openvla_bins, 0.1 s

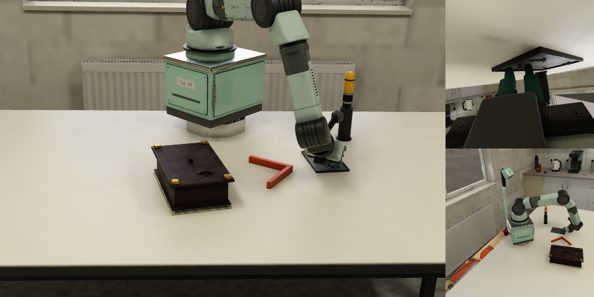R 307 36 1757, 38 34 86, -86 -20 46, 17. Camera 710, 2 -93 -38

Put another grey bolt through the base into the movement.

127 128 128 135 130 124 47
